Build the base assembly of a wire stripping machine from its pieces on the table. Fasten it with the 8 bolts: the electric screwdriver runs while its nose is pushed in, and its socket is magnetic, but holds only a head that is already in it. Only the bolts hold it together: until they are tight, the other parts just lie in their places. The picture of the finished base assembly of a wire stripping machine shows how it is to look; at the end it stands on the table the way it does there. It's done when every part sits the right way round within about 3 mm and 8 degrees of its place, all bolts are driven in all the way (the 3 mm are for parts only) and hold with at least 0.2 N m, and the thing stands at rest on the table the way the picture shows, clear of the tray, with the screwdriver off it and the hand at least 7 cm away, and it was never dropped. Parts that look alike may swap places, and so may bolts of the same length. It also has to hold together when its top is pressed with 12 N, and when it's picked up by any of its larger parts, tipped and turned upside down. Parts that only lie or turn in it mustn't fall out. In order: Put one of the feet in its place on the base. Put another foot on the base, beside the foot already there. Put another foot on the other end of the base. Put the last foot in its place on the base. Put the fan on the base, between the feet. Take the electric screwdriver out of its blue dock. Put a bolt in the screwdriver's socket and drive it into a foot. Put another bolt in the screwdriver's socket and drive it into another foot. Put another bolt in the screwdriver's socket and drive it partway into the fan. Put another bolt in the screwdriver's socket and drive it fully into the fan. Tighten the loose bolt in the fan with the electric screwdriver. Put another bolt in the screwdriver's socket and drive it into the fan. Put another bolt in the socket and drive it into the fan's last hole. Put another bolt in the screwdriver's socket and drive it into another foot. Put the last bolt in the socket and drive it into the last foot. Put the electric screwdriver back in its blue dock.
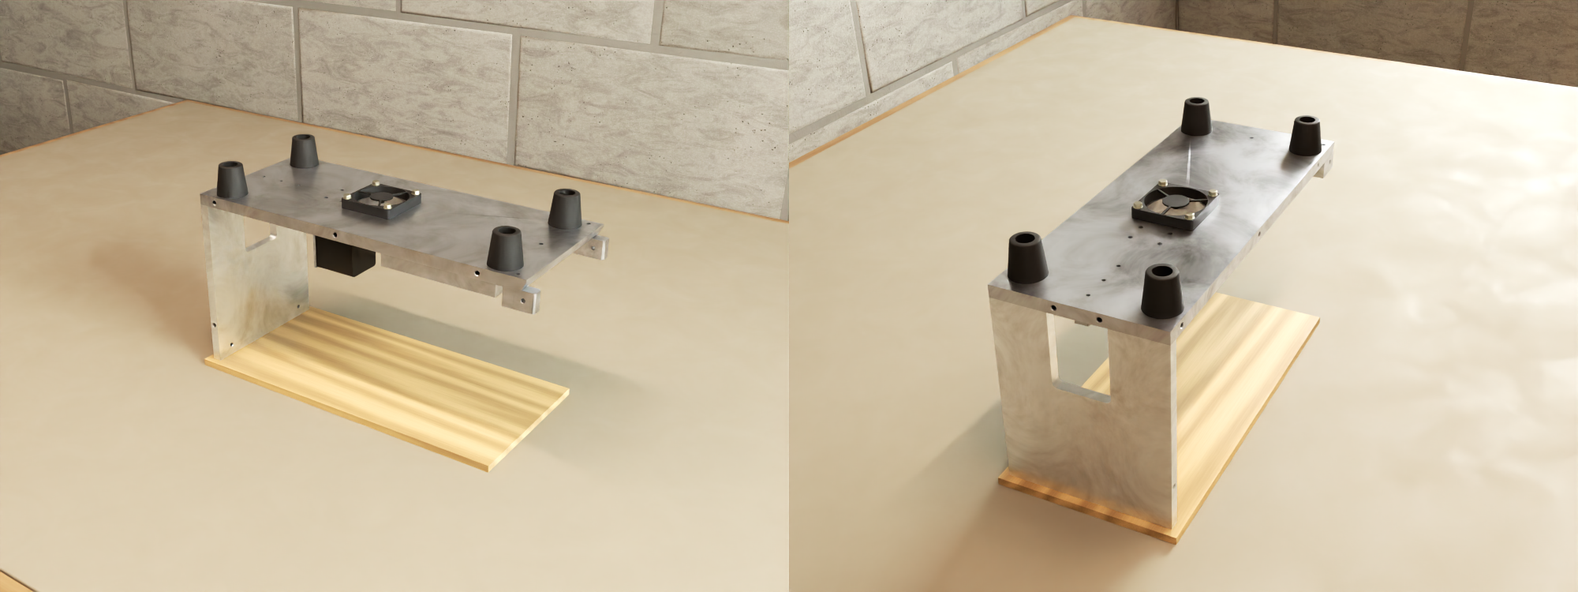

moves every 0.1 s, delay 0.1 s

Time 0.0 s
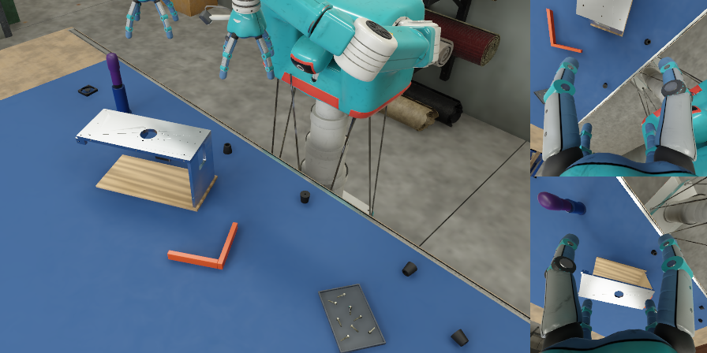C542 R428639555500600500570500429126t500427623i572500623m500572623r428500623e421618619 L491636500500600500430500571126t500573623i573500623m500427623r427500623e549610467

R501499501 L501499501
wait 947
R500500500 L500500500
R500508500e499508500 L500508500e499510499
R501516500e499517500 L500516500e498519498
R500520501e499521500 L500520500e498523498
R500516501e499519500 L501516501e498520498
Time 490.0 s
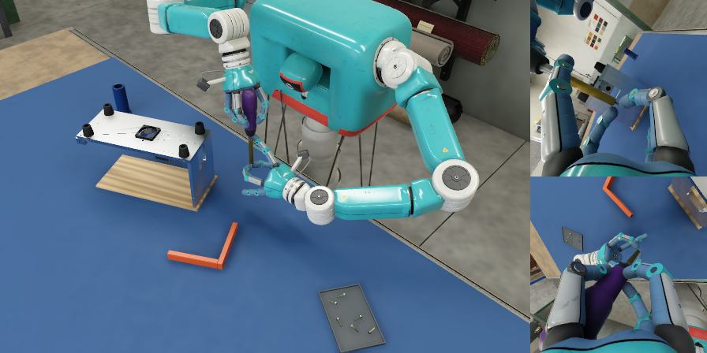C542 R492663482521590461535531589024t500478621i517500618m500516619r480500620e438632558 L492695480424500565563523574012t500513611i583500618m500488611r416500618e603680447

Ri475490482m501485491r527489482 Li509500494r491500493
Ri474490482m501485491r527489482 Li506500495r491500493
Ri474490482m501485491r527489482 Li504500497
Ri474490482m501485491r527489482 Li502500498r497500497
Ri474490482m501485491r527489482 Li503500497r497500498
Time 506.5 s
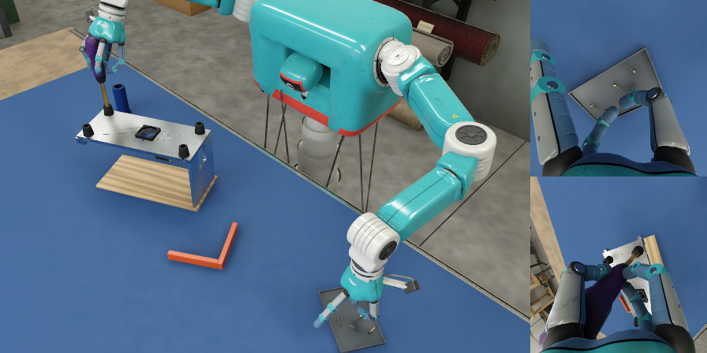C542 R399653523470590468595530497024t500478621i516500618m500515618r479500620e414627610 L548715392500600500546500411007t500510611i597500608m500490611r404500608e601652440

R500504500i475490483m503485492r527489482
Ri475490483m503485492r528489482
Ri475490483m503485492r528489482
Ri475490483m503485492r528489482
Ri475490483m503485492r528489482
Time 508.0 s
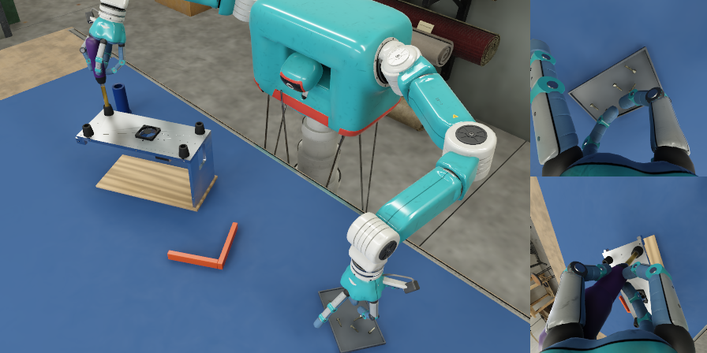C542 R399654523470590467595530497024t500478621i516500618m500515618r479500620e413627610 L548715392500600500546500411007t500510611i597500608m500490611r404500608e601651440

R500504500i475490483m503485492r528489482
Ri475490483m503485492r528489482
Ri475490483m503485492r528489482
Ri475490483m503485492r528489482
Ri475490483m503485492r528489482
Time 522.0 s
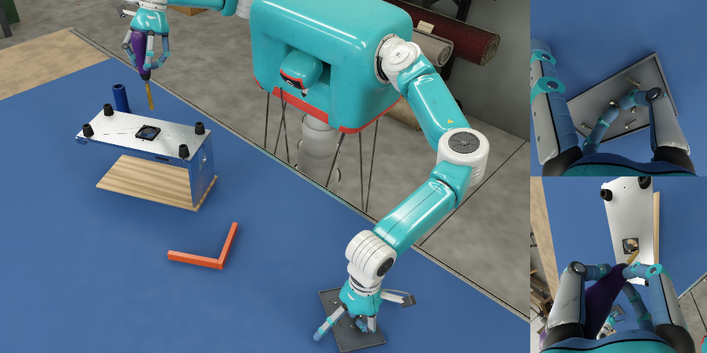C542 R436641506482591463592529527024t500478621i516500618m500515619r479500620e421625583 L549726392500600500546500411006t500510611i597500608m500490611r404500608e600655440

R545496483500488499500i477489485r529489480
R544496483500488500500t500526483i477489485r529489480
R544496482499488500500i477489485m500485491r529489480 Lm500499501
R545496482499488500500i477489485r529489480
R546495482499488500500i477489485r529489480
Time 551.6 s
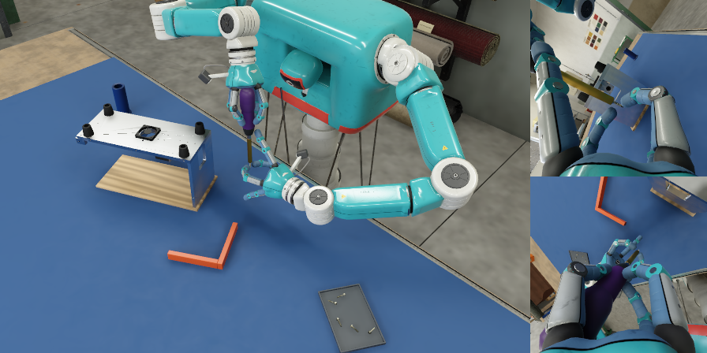C542 R491662482509590458558529576024t500478621i516500618m500515618r479500620e440635555 L491695480424500565564522574013t500513611i595500610m500487611r408500612e603679447

Ri480489487m496484490r531490478
Ri480489487m496484490r531490478
Ri480489487m496484490r531490478
Ri480489487m496484490r531490478
Ri480489487m496484490r531490478
Ri480489487m496484490r531490478
Ri480489487m496484490r531490478
Ri480489487m496484490r531490478
Ri480489487m496484490r531490478
Ri480489487m496484490r531490478
Ri480489487m496484490r531490478
Ri480489487m496484490r531490478
Ri480489487m496484490r531490478
Ri480489487m496484490r531490478
Ri480489487m496484490r531490478
Ri480489487m496484490r531490478
Ri480489487m496484490r531490478
Ri480489487m496484490r531490478
Ri480489487m496484490r531490478
Ri480489487m496484490r531490478
Ri480489487m496484490r531490478
Ri480489487m496484490r531490478
Ri480489487m496484490r531490478
Ri480489487m496484490r531490478
Ri480489487m496484490r531490478 L502498499
Ri480489487m496484490r531490478 L504498498
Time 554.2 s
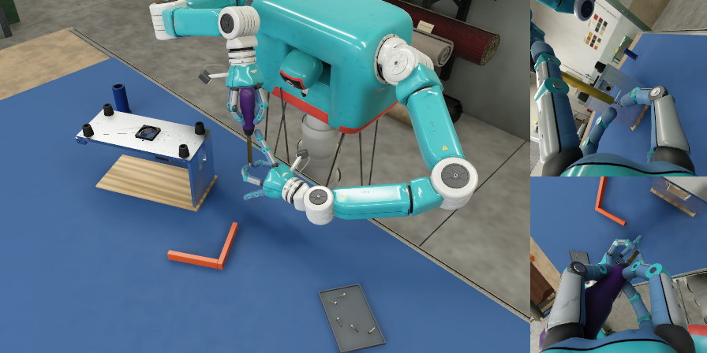C542 R491662482509590458558529576024t500478621i516500618m500515618r479500620e440635555 L491695480424500565564522574013t500513611i595500610m500487611r408500612e603679447

R501496501i480489487m496484490r531490478 L508498495
R500495502i480489487m496484490r531490478 L512498492
R497490503i480489487m496484490r531490478 L516498486497500501500
R493484504499501500500i480489487m496484490r531490478 L519498482493500501500t500498500m500502500
R487479506500503500500i480489487m496484490r531490478 L520498478487501501500t500498499i501500499m500503498r497500497
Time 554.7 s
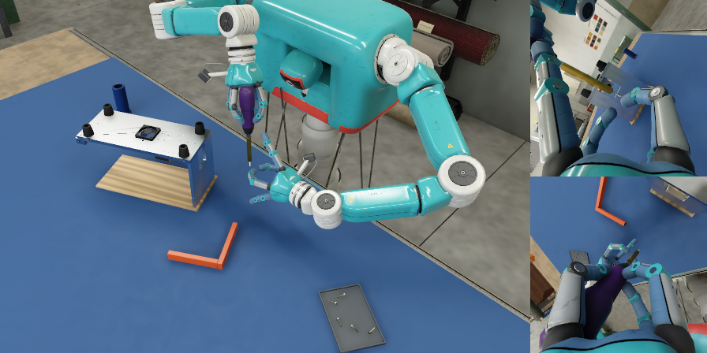C542 R490660482509590458559529576024t500478621i516500618m500515618r479500620e439633556 L497695474424502565563525573013t500513611i595500610m500487611r408500612e609675447

R481475508501505500500i480489487m496484490r531490478 L521499475482502502500t500496497i499500501m500507496r499500499
R475471510501508500500i480489487m496484490r531490478e492488510 L520499474477504503500t500499500i503500497m500501500r498500498
R471469512500510500500i480489487m496484490r531490478 L519499474473505503500i503500497m500499502r496500496
R467471513500512501500i480489487m496484490r531490478 L517499475470506503500m500497502
R464474513501513501500i480489487m496484490r531490478 L516499475469508503500i503500497
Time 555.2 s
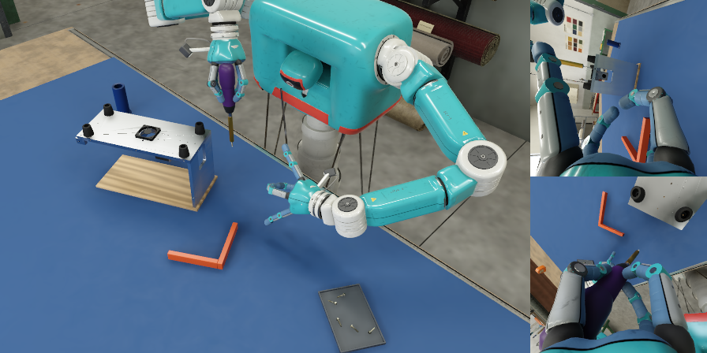C542 R477646487503591458569529567024t500478621i516500618m500515618r479500620e434626563 L508696460428525564565555552008t500511611i594500610m500490611r408500613e615663445

R462478515501513500500i480489487m496484490r531490478 L516500475469510502500
R460482516500513500500i480489487m496484490r531490478 L515501474470511502500
R460487517500514500500i480489487m496484490r531490478 L514501474470513501500
R461492517500514501500i480489487m496484490r531490477 L514502474471515500500
R461499516500513501500i480489487m496484490r531490477 L514502473472517500500
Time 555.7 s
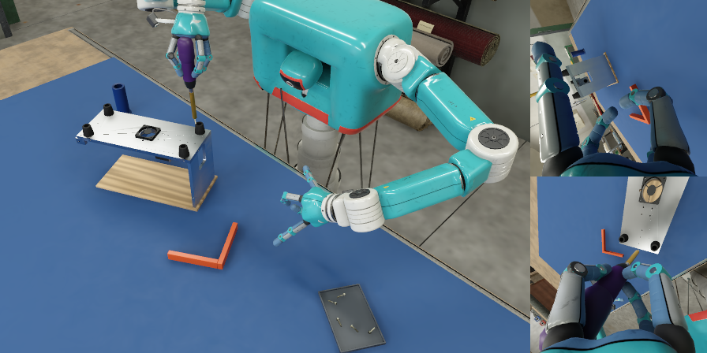C542 R455638496492591459584528547024t500478621i516500618m500515618r479500620e427622574 L516698445439557555567574498009t500511611i594500610m500489611r408500612e614654444

R462505515500512500500i480489487m496484490r531490478 L514501474473518500500
R468510513500510500500i480489487m496484490r531490478 L513502474474519499500
R475512511499508501500i480489488m496484490r531490478 L513503474475520497500
R483513508499506501500i480489488m496484490r532490478 L513503474476521496500
R489512506500504500500i480489488m496484491r532490478 L513503475477523496500
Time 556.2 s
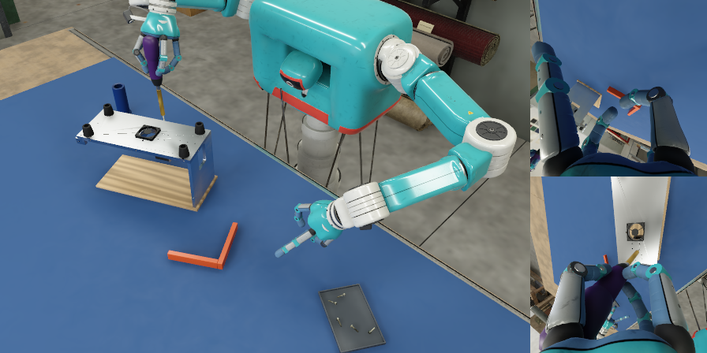C542 R437644502483591461591530530024t500478621i516500618m500515618r479500620e420627584 L524701429458582539557557441009t500511611i594500610m500489611r408500612e610650442

R495509503500502500500i480489488m496484491r532490478 L512505475479524495500
R499506502i480489487m496484490r531490477 L512507475480524493500
Ri480489487m496484490r531490477 L512508475481525492500
Ri480489487m496484490r531490477 L511509476483526492500
Ri480489487m496484490r532490477 L510512478485524491500
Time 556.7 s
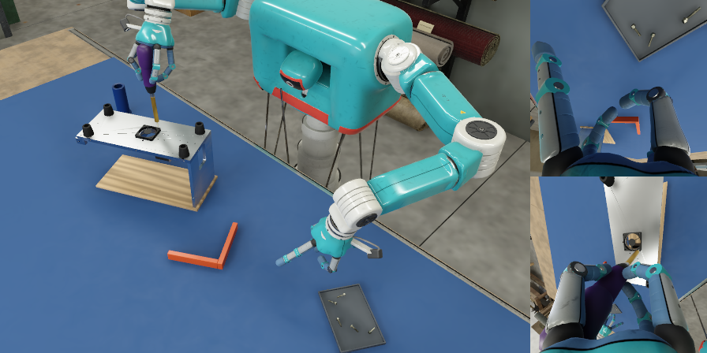C542 R434648504482591462592529527024t500478621i516500618m500515618r479500620e419629585 L531706414482597518523522405009t500511611i594500610m500489611r408500612e603650441

Ri480489487m496484490r532490477 L510514480486522491500
Ri480489487m496484490r532490477 L508513484489518493500
Ri480489487m496484490r532490477 L506512488493514494500
Ri480489487m496484490r532490477 L505510491495509496500
Ri480489487m496484490r532490477 L503508495497505498500
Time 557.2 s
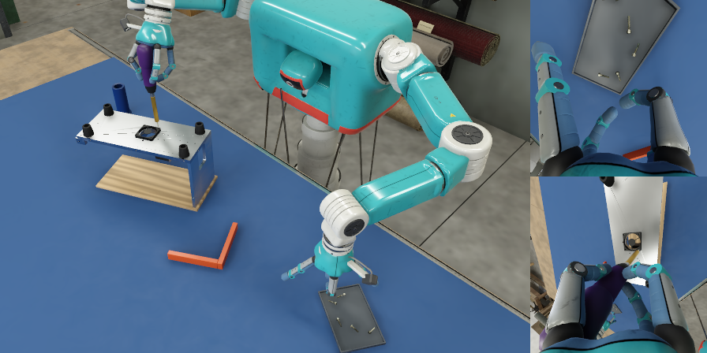C542 R434648504482591462592529527024t500478621i516500618m500515618r480500620e419629585 L535714404499600502490502401009t500511611i594500610m500489611r408500612e598652440

Ri480489487m496484490r532490477 L502504498
Ri480489487m496484490r532490477
Ri480489487m496484490r532490477
Ri480489487m496484490r532490477
Ri480489487m496484490r532490477
Ri480489487m496484490r532490477
Ri480489487m496484490r532490477
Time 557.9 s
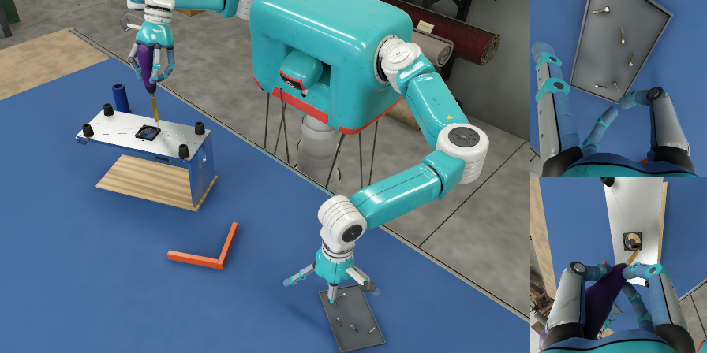C542 R434648504482591462592529527024t500478621i516500618m500515618r480500620e419629585 L536716403500600500487500401009t500511611i594500610m500489611r408500612e598652440

Ri480489487m496484490r532490477
Ri480489487m496484490r532490477
Ri480489487m496484490r532490477
Ri480489487m496484490r532490477
Ri480489487m496484490r532490477
Ri480489487m496484490r532490477
Ri480489487m496484490r532490477
Ri480489487m496484490r532490477
Ri480489487m496484490r532490477
Ri480489487m496484490r532490477
Ri480489487m496484490r532490477
Ri480489487m496484490r532490477
Ri480489487m496484490r532490477
R501498501i480489487m496484490r532490477
R501499501i480489487m496484490r532490477
Ri480489487m496484490r532490477
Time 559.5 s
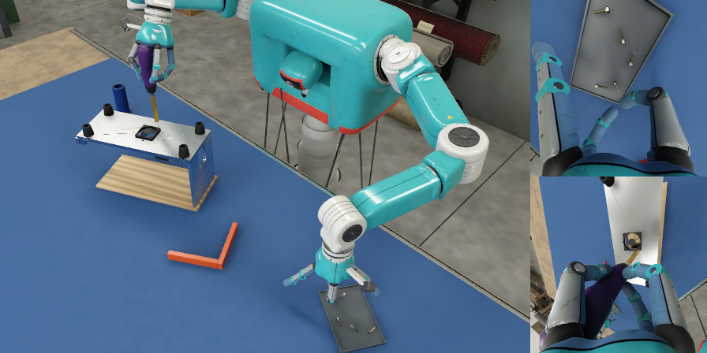C542 R434648504482591462592529527024t500478621i516500618m500515618r480500620e419629585 L536715403500600500487500401009t500511611i594500610m500489611r408500612e598652440

R500500500i480489487m496484490r532490477
R500500501i480489487m496484490r532490477
R501500501i480489487m496484490r532490477
R502500501i480489487m496484490r532490477
Ri480489487m496484490r532490477
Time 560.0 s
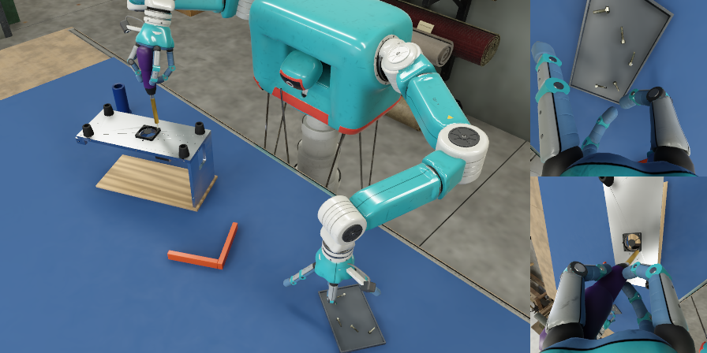C542 R434649503482591462592529527024t500478621i516500618m500515618r480500620e419630585 L536715403500600500487500401009t500511611i594500610m500489611r408500612e598652440

Ri480489487m496484490r532490477
R501498502i480489487m496484490r532490477
R502499502i480489487m496484490r532490477
R502498502i480489488m496484491r532490477
R502498502i480489488m496484491r532490477
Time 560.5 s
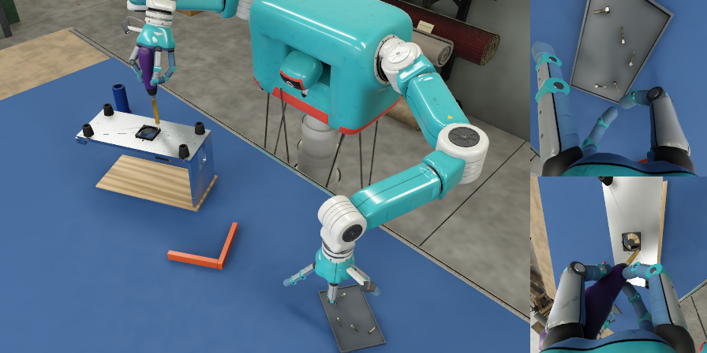C542 R435650504482591462592529528024t500478621i516500618m500515618r480500620e418630586 L536716403500600500487500401009t500511611i594500610m500489611r408500612e598652440

Ri480489488m496484491r532490477
R501498501i480489487m496484490r532490477
R500499500i480489487m496484490r532490477
Ri480489487m496484490r532490477
R501499501i480489488m496484491r532490477
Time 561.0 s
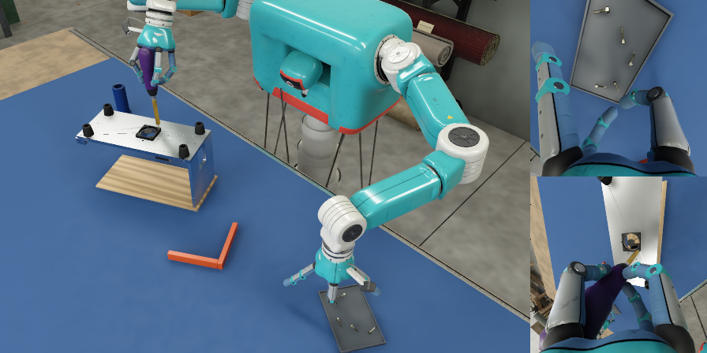C542 R435650504482591462592529527024t500478621i516500618m500515618r480500620e418630586 L536716403500600500487500401009t500511611i594500610m500489611r408500612e598652440

R501500501i480489488m496484491r532490477
R500501501i480489488m496484491r532490477
R500501501i480489487m496484490r532490477
R501500501i480489487m496484490r532490477
Ri480489488m496484491r532490477
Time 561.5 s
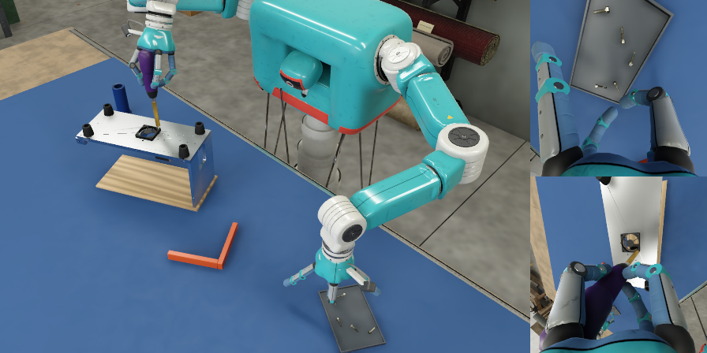C542 R435652504482591462592529527024t500478621i516500618m500515618r480500620e418631586 L536716403500600500487500401009t500511611i594500610m500489611r408500612e598652440

R502498500i480489488m495484491r532490477
Ri480489488m495484491r532490477
R501497502i480489488m495484491r532490477
Ri480489488m495484491r532490477
R501498502i480489488m495484491r532490477
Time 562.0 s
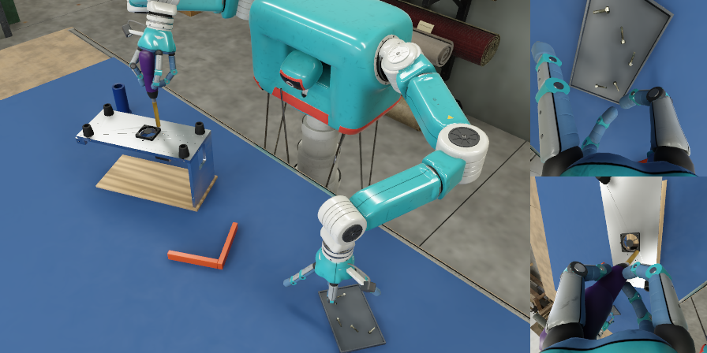C542 R435652504482591462592529527024t500478621i516500618m500515618r480500620e418631586 L536716403500600500487500401009t500511611i594500610m500489611r408500612e598652440

Ri480489488m495484491r532490477
R500498501i480489488m495484491r532490477
Ri480489488m495484491r532490477
Ri480489488m495484491r532490477
R501497500i480489488m495484491r532490477
R502497500i480489488m495484491r532490477
Ri480489488m495484491r532490477
Ri480489488m495484491r532490477
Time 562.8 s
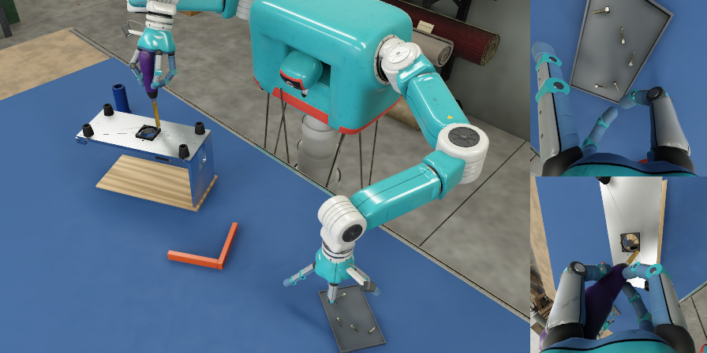C542 R435652504482591462592529527024t500478621i516500618m500515618r480500620e418631586 L536716403500600500487500401009t500511611i594500610m500489611r408500612e598652440

Ri480489488m495484491r532490477
Ri480489488m495484491r532490477
Ri480489488m495484491r532490477
Ri480489488m495484491r532490477
R501499501i480489488m495484491r532490477
R501502501t499526483i480489488m495484491r532490477
R501504502t499526483i480489488m495484491r532490477
R501505501t499526483i480489488m495485491r532490477
R500505501i480489488m495485491r532490477
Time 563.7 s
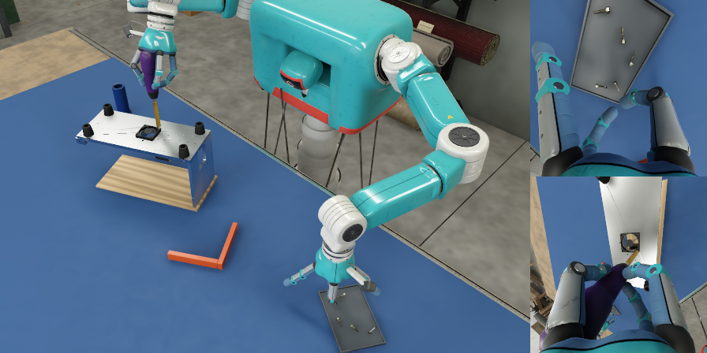C542 R435652504482590461591530527024t500478621i516500618m500515618r480500620e418632586 L536716403500600500487500401009t500511611i594500610m500489611r408500612e598652440

Rt499526483i480489488m495485491r532490477
Rt499526483i480489488m495485491r532490477
R500504500t499526483i480489488m495485491r532490477
Rt499526483i480489488m495485491r532490477
R500504501t499526483i480489488m495485491r532490477
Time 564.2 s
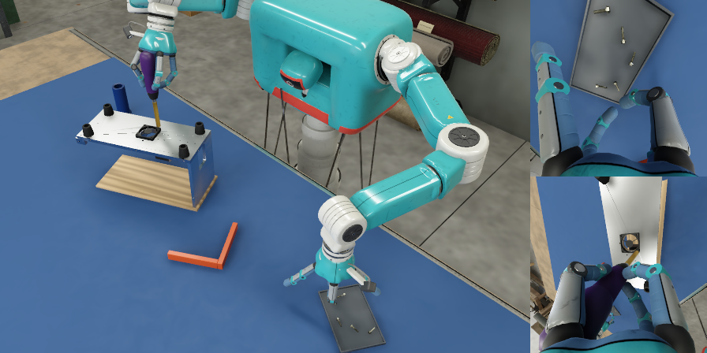C542 R435653504482590461591530527024t500478621i516500618m500515618r480500620e418632586 L536716403500600500487500401009t500511611i594500610m500489611r408500612e598652440

R501504502t499526483i480489488m495485491r532490477
Rt499526483i481489488m495485491r532490477
R502505500t499526483i481489488m495485491r532490477
Rt499526483i481489488m495485491r532490477
Ri481489488m495485491r532490477
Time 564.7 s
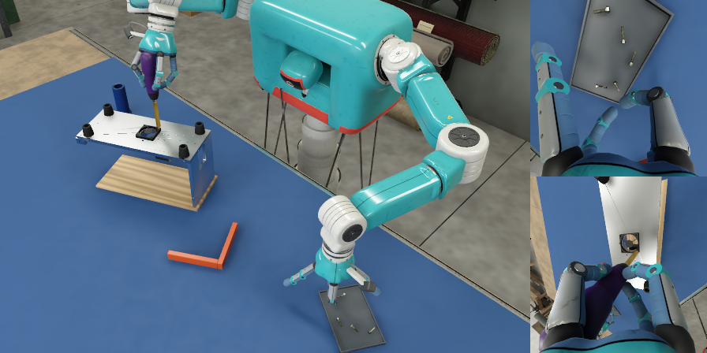C542 R435653504481590461591531527024t500478621i516500618m500515618r480500620e418632586 L536716403500600500487500401009t500511611i594500610m500489611r408500612e598652440

R501504499i481489488m495485491r532490477
Ri481489488m495485491r532490477
R500505499i481489488m495485491r532490477
R500505500i481489488m495485491r532490477
R500504501t499526483i481489488m495485491r532490477
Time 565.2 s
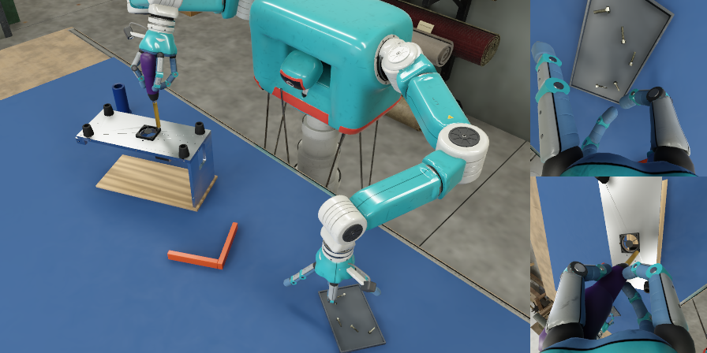C542 R435653504482590461591530527024t500478621i516500618m500515618r480500620e418632586 L536716403500600500487500401009t500511611i594500610m500489611r408500612e598652440

Rt499526483i481489488m495485491r532490477
R501504501t499526483i481489488m495485491r532490477
Rt499526483i481489488m495485491r532490477
Rt499526483i481489488m495485491r532490477
Rt499526483i481489489m495485492r532490477
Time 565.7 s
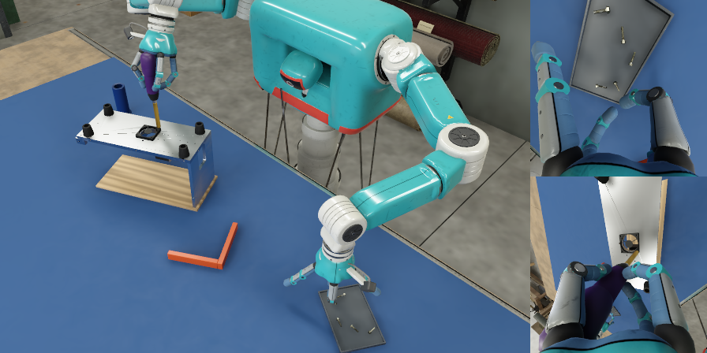C542 R435653504482590461591530527024t500478621i516500618m500515618r480500620e418632586 L536716403500600500487500401009t500511611i594500610m500489611r408500612e598652440

Rt499526483i481489489m495485492r532490477
Rt499526483i481489489m495485492r532490477
R500503500t499526483i481489489m495485492r532490477
R500501500t499526483i481489489m495485492r532490477
R501499500t499526483i481489489m495485492r532490477
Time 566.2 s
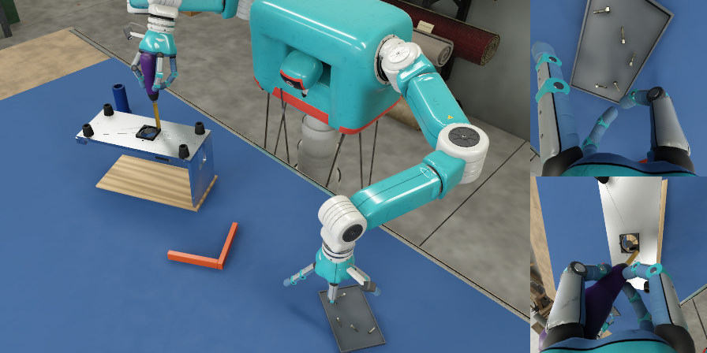C542 R435653504482590461591530527024t500478621i516500618m500515618r480500620e418632586 L536716403500600500487500401009t500511611i594500610m500489611r408500612e598652440

R501497500t499526483i481489489m495485492r532490477
R501493500t499526483i481489489m495485492r532490477
R501489500t499526483i481489488m495485491r532490477
R502485501t499526483i481489488m495485491r532490477
R502487502t499526483i481489488m495485491r532490477
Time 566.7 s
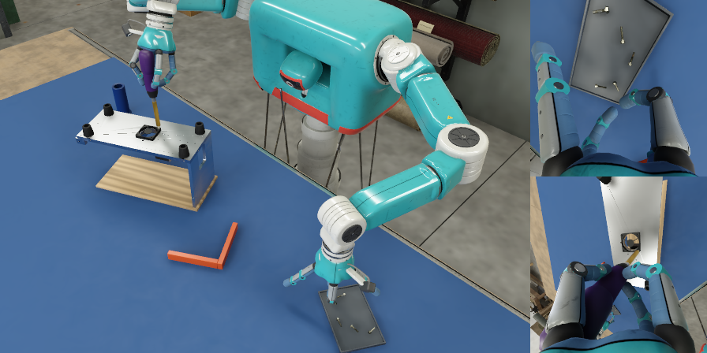C542 R435650504482591462591530528024t500478621i516500618m500515618r480500620e419630585 L536715403500600500487500401009t500511611i594500610m500489611r408500612e598652440

R500491501t499526483i481489488m495485491r532490477
R500494501t499526483i481489488m495485491r532490477
Rt499526483i481489488m495485491r532490477
Rt499526483i481489488m495485491r532490477
R501497501t499526483i481489488m495485491r532490477
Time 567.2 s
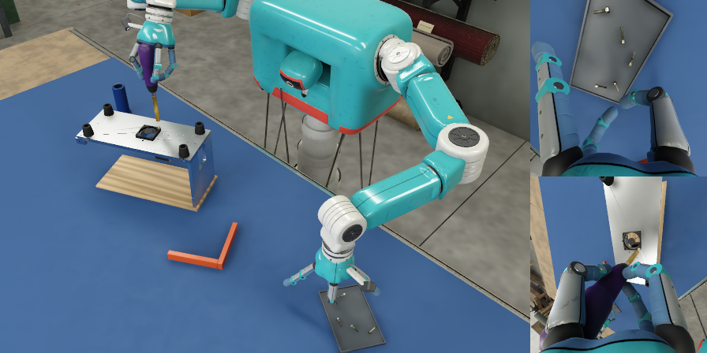C542 R435648504482591462592529528024t500478621i516500618m500515618r480500620e419629585 L536715403500600500487500401009t500511611i594500610m500489611r408500612e598652440

Rt499526483i481489488m495485491r532490477
Rt499526483i481489488m495485491r532490477
Rt499526483i481489488m495485491r532490477
Rt499526483i481489488m495485491r532490477
Rt499526483i481489488m495485491r532490477
Rt499526483i481489488m495485491r532490477
Rt499526483i481489488m495485491r532490477
Rt499526483i481489488m495485491r532490477
Rt499526483i481489488m495485491r532490477
Rt499526483i481489488m495485491r532490477
Rt499526483i481489488m495485491r532490477
Rt499526483i481489488m495485491r532490477
Rt499526483i481489488m495485491r532490476
Rt499526483i481489488m495485491r532490476
Rt499526483i481489488m495485491r532490477
Rt499526483i481489488m495485491r532490477
Rt499526483i481489488m495485491r532490477
Rt499526483i481489488m495485491r532490476
Rt499526483i481489488m495485491r532490476
Rt499526483i481489488m495485491r532490476
Rt499526483i481489488m495485491r532490477
Rt499526483i481489488m495485491r532490477
Rt499526483i481489488m495485491r532490476
Rt499526483i481489488m495485491r532490476
Rt499526483i481489488m495485491r532490476
Rt499526483i481489488m495485491r532490476
Rt499526483i481489488m495485491r532490476
Rt499526483i481489488m495485491r532490476
Rt499526483i481489488m495485491r532490476
Rt499526483i481489488m495485491r532490476
Rt499526483i481489488m495485491r532490476
Rt499526483i481489488m495485491r532490476
Rt499526483i481489488m495485491r532490476
Rt499526483i481489488m495485491r532490476
Rt499526483i481489488m495485491r532490476
Rt499526483i481489488m495485491r532490476
Rt499526483i481489488m495485491r532490476
Rt499526483i481489488m495485491r532490476
Rt499526483i481489488m495485491r532490476
Rt499526483i481489488m495485491r532490476
Rt499526483i481489488m495485491r532490476
Rt499526483i481489488m495485491r532490476
Rt499526483i481489488m495485491r532490476
Rt499526483i481489488m495485491r532490476
Rt499526483i481489488m495485491r532490476
Rt499526483i481489488m495485491r532490476
Rt499526483i481489488m495485491r532490476
Rt499526483i481489488m495485491r532490476
Rt499526483i481489488m495485491r532490476
Rt499526483i481489488m495485491r532490476
Rt499526483i481489488m495485491r532490476
Rt499526483i481489488m495485491r532490476
Rt499526483i481489488m495485491r532490476
Rt499526483i481489488m495485491r532490476
Rt499526483i481489488m495485491r532490476
Rt499526483i481489488m495485491r532490476
Rt499526483i481489488m495485491r532490476
Rt499526483i481489488m495485491r532490476
Rt499526483i481489488m495485491r532490476
Rt499526483i481489488m495485491r532490476
Rt499526483i481489488m495485491r532490476
Rt499526483i481489488m495485491r532490476
Rt499526483i481489488m495485491r532490476
Rt499526483i481489488m495485491r532490476
Rt499526483i481489488m495485491r532490476
Rt499526483i481489488m495485491r532490476
Rt499526483i481489488m495485491r532490476
Ri481489488m495485491r532490476
Ri481489488m495485491r532490476
Ri481489488m495485491r532490476
Ri481489488m495485491r532490476
Ri481489488m495485491r532490476
Ri481489488m495485491r532490476
Ri481489488m495485491r532490476
Ri481489488m495485491r532490476
Ri481489488m495485491r532490476
Ri481489488m495485491r532490476
Ri481489488m495485491r532490476
Ri481489488m495485491r532490476
Ri481489488m495485491r532490476
Ri481489488m495485491r532490476
Ri481489488m495485491r532490476
Ri481489488m495485491r532490476
Ri481489488m495485491r532490476
Ri481489488m495485491r532490476
Ri481489488m495485491r532490476
Ri481489488m495485491r532490476
Ri481489488m495485491r532490476
Ri481489488m495485491r532490476
Ri481489488m495485491r532490476
Ri481489488m495485491r532490476
Ri481489488m495485491r532490476
R506497499i481489488m495485491r532490476 L501500500
R512495496500499500500i481489488m495485491r532490476 L502503500
R523493492500496500500i481489488m495485491r532490476 L502507500
